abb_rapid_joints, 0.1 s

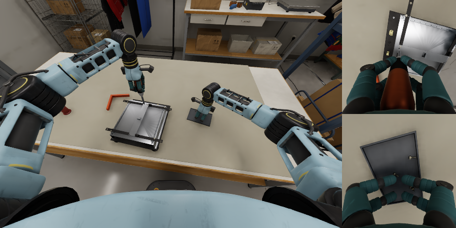R joints 60 34 -77 74 67 -79 74, 531 -196 12, 0 -1 -100, 83 -56 0, 8, tips 19 -12 109, 19 12 109, -19 12 109, -19 -12 109. L joints 85 30 -79 73 84 -95 42, 568 163 214, 1 -1 -100, -100 1 -1, 6, tips 21 10 128, 19 -12 130, -19 -3 129, -19 7 130. Torso joints 694. Base. Head 0 55. Camera 127 0 623, 57 0 -82, 0 -100 0
T_ROB_R: MoveAbsJ [59.7,33.5,-77.3,73.9,66.8,-78.7,74.1], vmax, fine, tool0;
T_ROB_R: g_MoveTo 7.7;
T_ROB_R: Set_thumb [18.6,-11.9,109.2];
T_ROB_R: Set_index [18.6,12.0,109.1];
T_ROB_R: Set_middle [-18.6,12.0,109.1];
T_ROB_R: Set_ring [-18.6,-12.1,109.1];
T_ROB_L: MoveAbsJ [85.0,30.2,-79.3,73.4,83.9,-95.3,42.1], vmax, fine, tool0;
T_ROB_L: g_MoveTo 6.1;
T_ROB_L: Set_thumb [21.1,10.4,128.3];
T_ROB_L: Set_index [18.6,-11.9,129.6];
T_ROB_L: Set_middle [-18.6,-2.9,129.0];
T_ROB_L: Set_ring [-18.6,6.9,130.0];
Set_torso [694.0];
Set_base [0.0,0.0,0.0];
Set_head [0.0,55.1];

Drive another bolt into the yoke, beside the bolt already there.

T_ROB_R: MoveAbsJ [59.7,33.6,-77.3,74.0,66.8,-78.7,74.1], vmax, fine, tool0;
T_ROB_R: g_MoveTo 7.6;
T_ROB_R: Set_thumb [18.5,-12.2,109.6];
T_ROB_R: Set_index [18.6,12.2,109.2];
T_ROB_R: Set_middle [-18.6,12.3,109.3];
T_ROB_R: Set_ring [-18.6,-12.3,109.3];
T_ROB_L: MoveAbsJ [84.7,30.1,-79.3,73.4,83.7,-95.0,42.1], vmax, fine, tool0;
T_ROB_L: g_MoveTo 0.2;
T_ROB_L: Set_thumb [18.6,-5.1,119.7];
T_ROB_L: Set_index [18.6,16.0,112.3];
T_ROB_L: Set_middle [-18.6,23.9,109.4];
T_ROB_L: Set_ring [-18.6,-23.5,109.2];
Set_base [-0.1,-0.1,0.0];
